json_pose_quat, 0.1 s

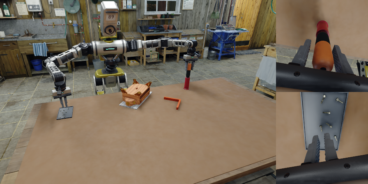R 490 -392 814, 0 0 -100, 24 -97 0, 12. L 396 620 947, 0 0 -100, 0 -100 0, 46. Base. Camera 1610 -195 1407, -86 25 -44, 29 96 0
{"right": {"position": [0.490, -0.392, 0.814], "rotation": [0.000, -0.992, -0.123, 0.000], "gripper": 0.012}, "left": {"position": [0.396, 0.620, 0.947], "rotation": [0.001, -1.000, 0.001, 0.000], "gripper": 0.046}, "base": [0.000, 0.000, 0.000]}

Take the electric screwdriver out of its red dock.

{"right": {"position": [0.490, -0.392, 0.816]}, "left": {"position": [0.396, 0.619, 0.938], "rotation": [0.001, -1.000, 0.001, -0.002]}}
